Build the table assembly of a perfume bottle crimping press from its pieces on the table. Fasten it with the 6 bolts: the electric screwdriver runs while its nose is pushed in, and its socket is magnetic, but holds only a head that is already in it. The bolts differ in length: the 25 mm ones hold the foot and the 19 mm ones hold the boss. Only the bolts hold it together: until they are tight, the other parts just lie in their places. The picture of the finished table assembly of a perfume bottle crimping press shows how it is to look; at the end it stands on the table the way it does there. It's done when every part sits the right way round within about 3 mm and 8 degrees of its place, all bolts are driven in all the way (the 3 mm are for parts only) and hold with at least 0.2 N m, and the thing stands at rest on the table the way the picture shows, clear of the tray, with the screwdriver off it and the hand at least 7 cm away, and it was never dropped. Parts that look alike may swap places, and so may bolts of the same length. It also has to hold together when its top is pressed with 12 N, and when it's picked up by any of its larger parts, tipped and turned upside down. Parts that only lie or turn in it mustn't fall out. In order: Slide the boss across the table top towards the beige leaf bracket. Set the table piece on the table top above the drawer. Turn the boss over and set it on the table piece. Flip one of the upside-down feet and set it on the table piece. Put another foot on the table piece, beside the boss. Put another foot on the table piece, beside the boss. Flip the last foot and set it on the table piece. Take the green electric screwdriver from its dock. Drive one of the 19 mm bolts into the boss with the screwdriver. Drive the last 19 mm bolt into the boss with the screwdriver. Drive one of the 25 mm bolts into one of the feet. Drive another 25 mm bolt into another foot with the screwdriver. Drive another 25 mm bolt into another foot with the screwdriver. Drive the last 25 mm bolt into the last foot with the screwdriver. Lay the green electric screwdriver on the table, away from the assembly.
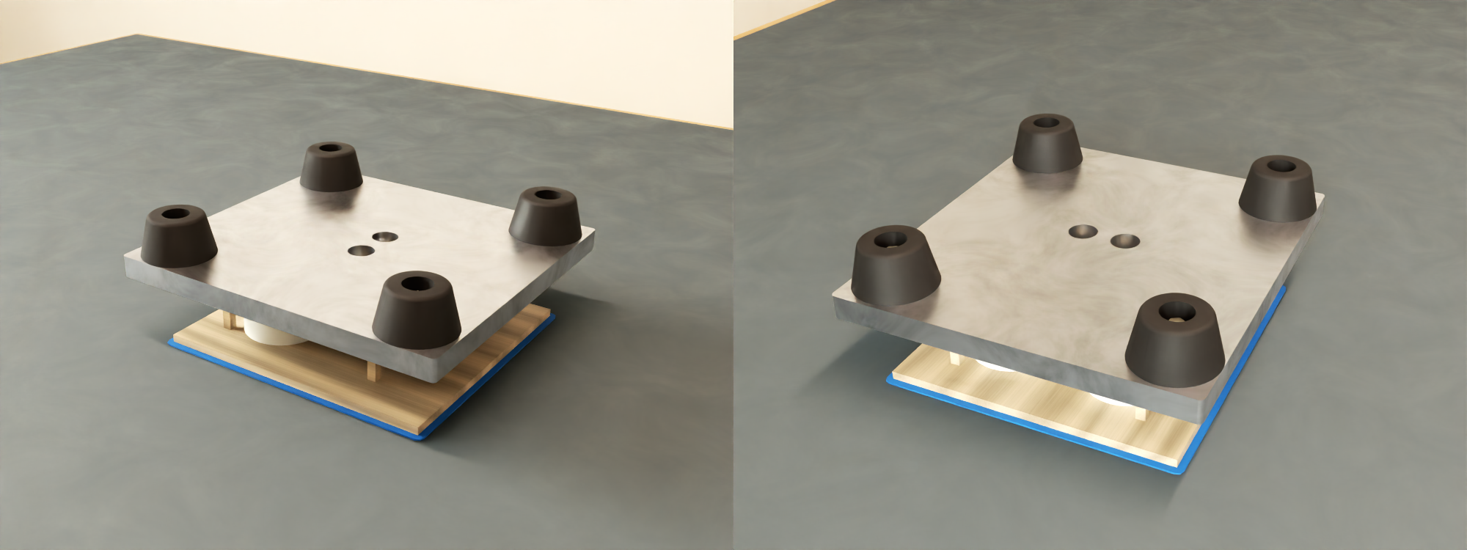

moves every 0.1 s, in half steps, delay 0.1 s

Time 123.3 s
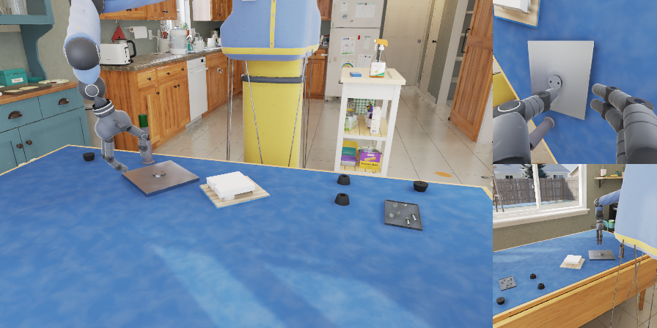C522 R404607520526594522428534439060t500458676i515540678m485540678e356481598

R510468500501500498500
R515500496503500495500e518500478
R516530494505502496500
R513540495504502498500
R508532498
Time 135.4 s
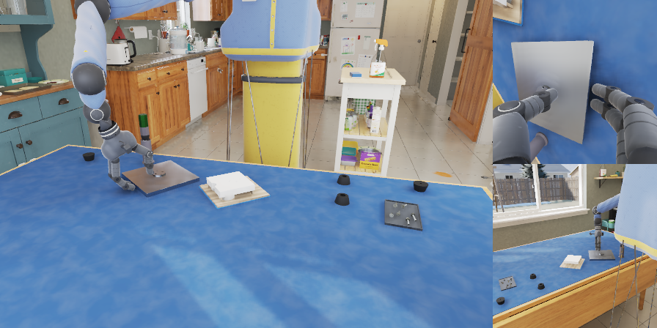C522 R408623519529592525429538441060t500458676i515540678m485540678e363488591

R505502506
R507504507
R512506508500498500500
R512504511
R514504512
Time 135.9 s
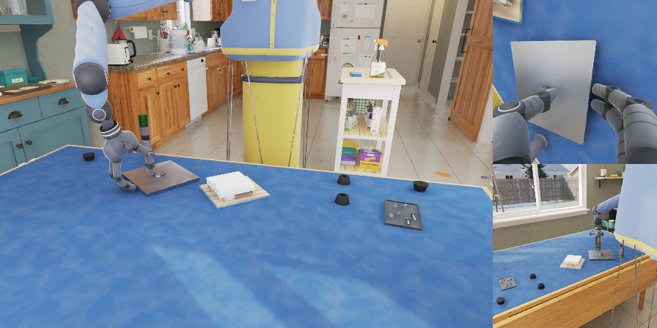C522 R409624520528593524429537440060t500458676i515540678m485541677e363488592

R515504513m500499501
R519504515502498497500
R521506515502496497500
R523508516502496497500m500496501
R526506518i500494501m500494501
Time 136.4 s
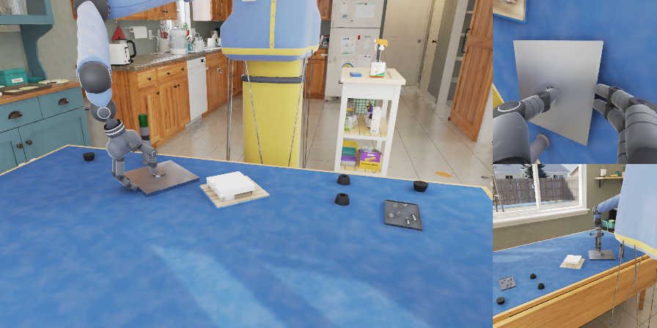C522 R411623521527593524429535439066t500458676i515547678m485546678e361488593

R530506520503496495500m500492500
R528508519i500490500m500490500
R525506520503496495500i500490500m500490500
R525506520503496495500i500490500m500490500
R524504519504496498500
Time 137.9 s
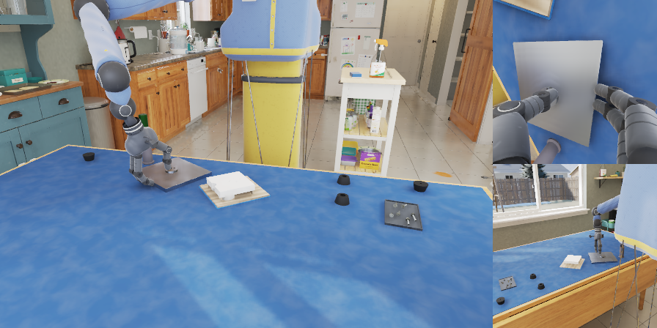C522 R423623530525593526435537434062t500458676i515542677m485542678e361490594

R519504518502496497500i500495500m500494500
R519506518i500495501m500495500
R515506513504498498500i500496500m500496500
hold
R512508511i500493500m500493500
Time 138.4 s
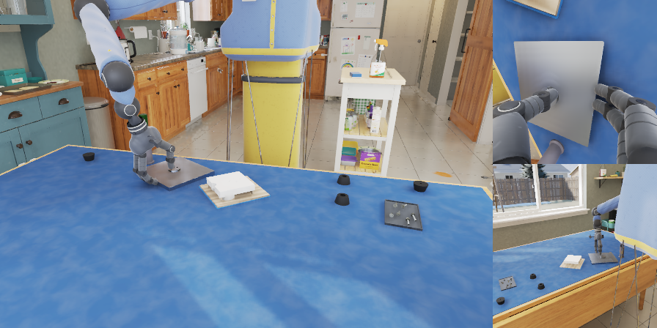C522 R424623531524593527436536432063t500458676i515544678m485543678e361490594

hold
Ri500492500m500492500e522672566
hold
Ri500491500m500491500
Ri500492500m500492500
Ri500495500m500495500
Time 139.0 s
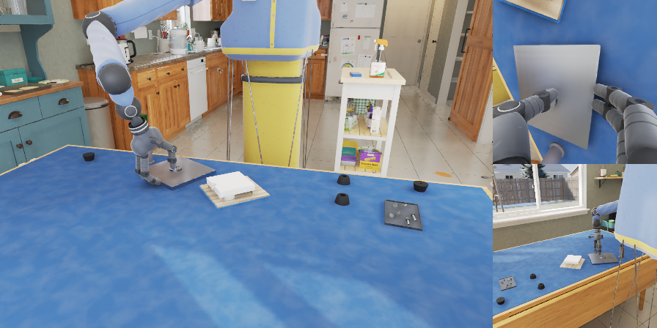C522 R426624531526593527437537432058t500458676i515538678m485538678e363511603

Ri500501500m500498500
Ri500503500m500501500
Rm500502500
Ri500503501m500502501
Ri500504501m500502501
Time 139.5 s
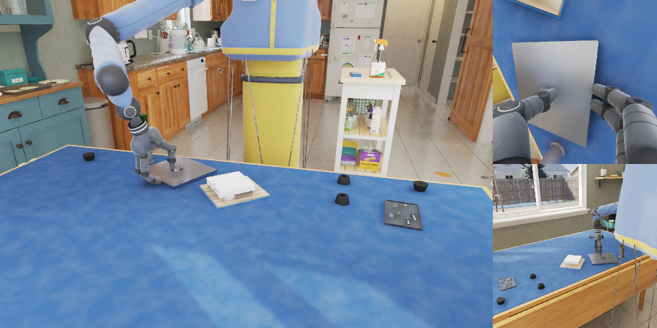C522 R426624532526593528437538432058t500458676i515538677m485538677e363511603

Rm500503501
Ri500504501
Ri500505501m500504501
hold
Ri500506501m500505501
Ri500506502m500505502
hold
Ri500506502m500506502
Ri500507501
Ri500507501
Rm500507501
Ri500508501
hold
Rm500508501
Ri500508501
hold
Ri500509501
Rm500508501
Rm500509501
hold
Ri500509502m500509502
hold
Rm500509502
Ri500510501
hold
Rm500510501
hold
hold
hold
hold
hold
hold
hold
Ri500510502m500510502
Rm500511502
hold
hold
hold
hold
Ri500510501
Rm500511501
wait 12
Rm500512501
hold
hold
hold
hold
hold
hold
hold
hold
hold
Ri500511501
hold
hold
hold
hold
hold
Ri500510501
hold
hold
R498506499m500511502
R496504492
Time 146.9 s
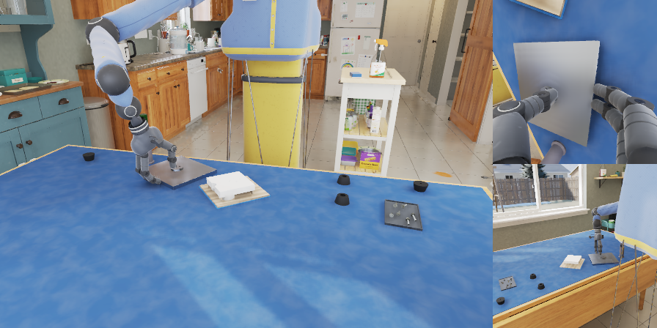C522 R426623532526593528437538432061t500458676i515541678m485541678e363511603

R500504486500500500500
R510504482
R522502479
R528502478
R530504477m500510501
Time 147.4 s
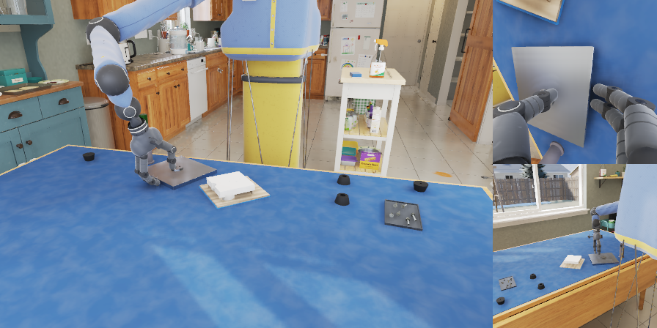C522 R427623528525593528436537433063t500458676i515544678m485542679e367511599

R530504477501498498500i500506501
R531502480i500505501m500508500
R527502482i500504501m500506500
R522504489499498497500i500502501
R519502494m500503501
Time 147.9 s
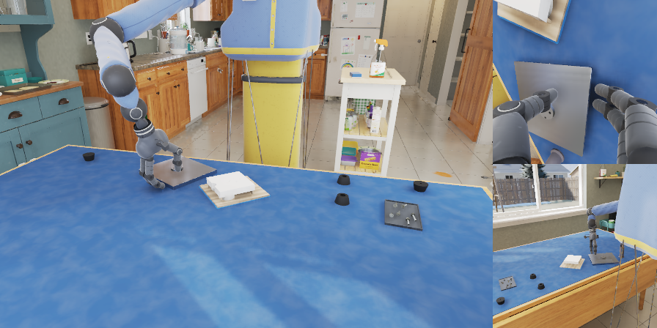C522 R433623523525593528436537433065t500458676i515545678m485546678e372511593

R516502499i500501501m500502501
R513504502i500500501m500500501
R513504506501496498500i500499500m500499500
R515504510501494498500i500498500m500498500
R518504512502492497500i500497500m500497500
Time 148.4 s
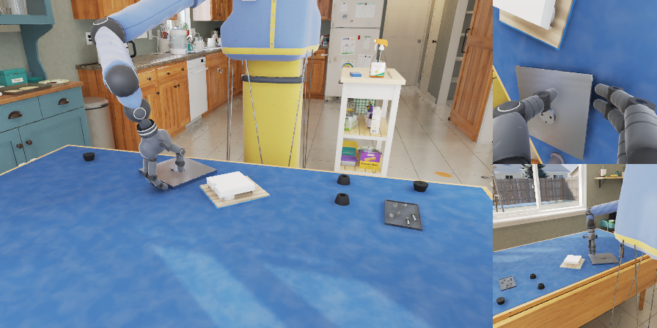C522 R436623522524593528437537431066t500458676i515545679m485546678e373511593

R520504514502492497500i500496500m500496501
R523504516501490498500m500496501
R526504518501488498500i500494500m500495500
R529504518501488498500i500494500m500495500
R528506519503486499500i500493500m500494500
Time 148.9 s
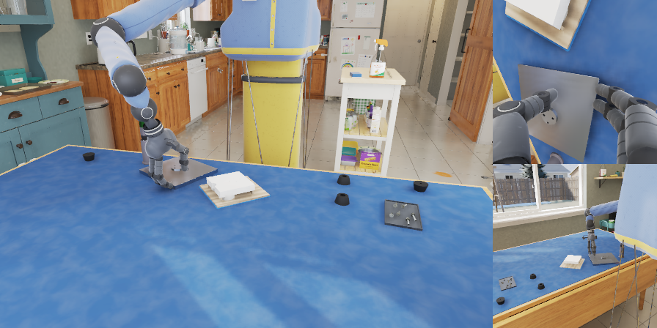C522 R440623525522593529443537426064t500458676i515545678m485544678e373511591

R530506520504486498500i500493500
R531508522503486495500
R530504523502486497500i500491500m500493500
R530506523505484496500i500489500m500491500
R530506523504484498500
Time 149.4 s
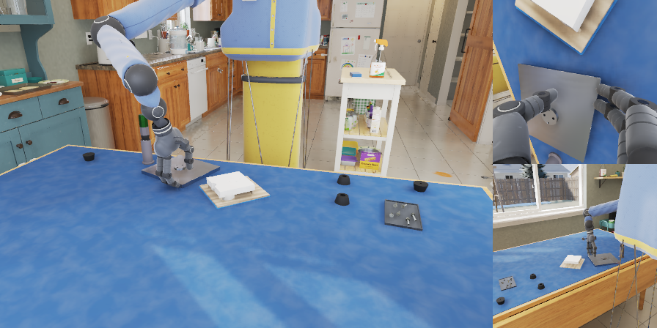C522 R444623528518593531451536420066t500458676i515547678m485546678e374509589

R503500502501500498500t500497500i500494500m500496500
Ri500495500
Ri500499500m500500499
hold
Rm500501500
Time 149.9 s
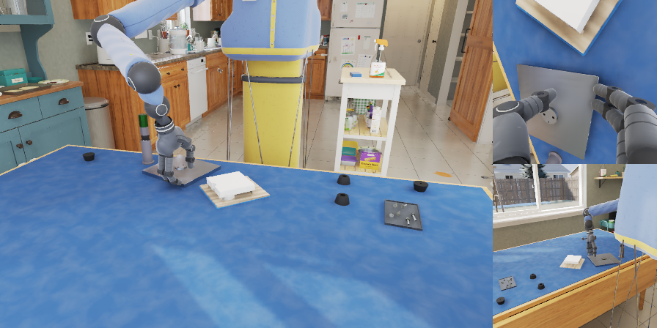C522 R444622528517594529450534420065t500455676i515543678m485542678e374509590

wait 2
Ri500499500
Rm500501500
hold
Ri500499501
hold
Ri500499501m500500501
hold
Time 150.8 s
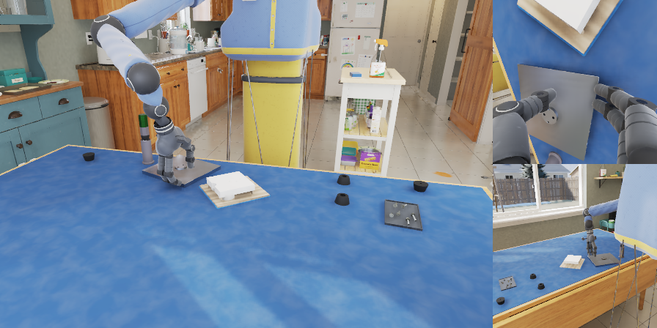C522 R444622528518594530450535420067t500455676i515545678m485544678e374509590

hold
Rm500498500
Ri500496500m500497500
Ri500495500
Rm500496500
Ri500494499
Rm500496499
Ri500493499
Rm500496499
Rm500496499
Ri500493499m500495499
hold
Ri500492500
Rm500496500
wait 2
Ri500492499
Rm500496500
hold
Rm500497500
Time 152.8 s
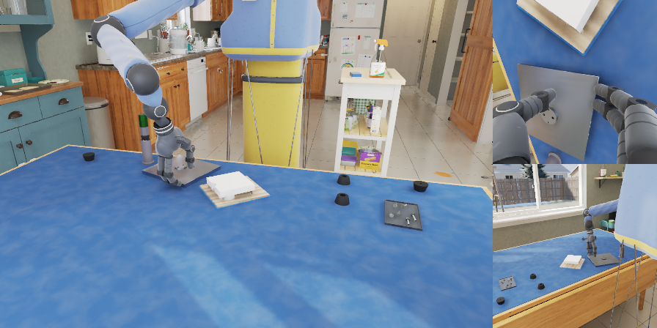C522 R444623528518594530450535421066t500455676i515544678m485543678e374509590

hold
hold
hold
hold
hold
hold
Rm500498501
hold
hold
hold
hold
hold
Rm500497499
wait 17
Ri500492500
Rm500497499
hold
hold
Rm500498499
hold
Rm500498500
hold
Ri500493499
hold
hold
Rm500499501
hold
hold
Ri500493499
hold
hold
hold
R503498502i500496499
R497496493t500505499i500495499m500495499e507492490
R493492485e507480483
R490484483t500505500i500496500
